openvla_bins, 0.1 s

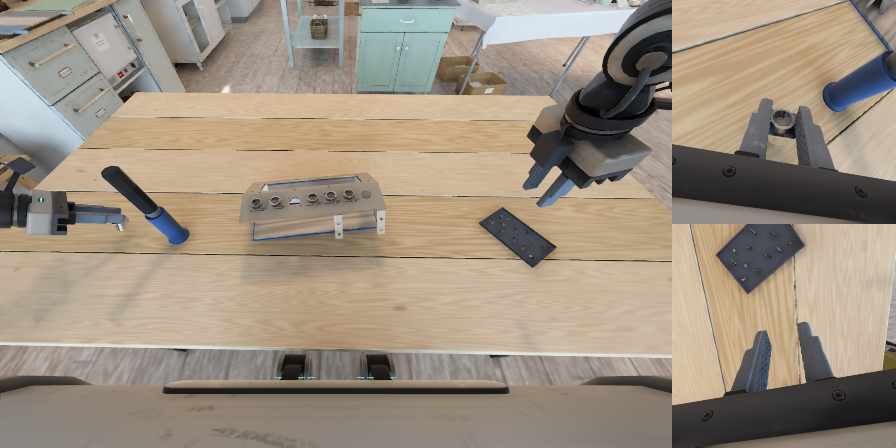R 334 -54 373, 21 53 82, 13 81 -57, 28. L -516 -21 532, 60 4 80, 70 46 -55, 24. Base. Head 0 55. Camera 488, 0 -57 -82

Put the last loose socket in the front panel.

128 128 128 128 128 128 65 132 128 127 149 137 126 0 128 128 128 128 128
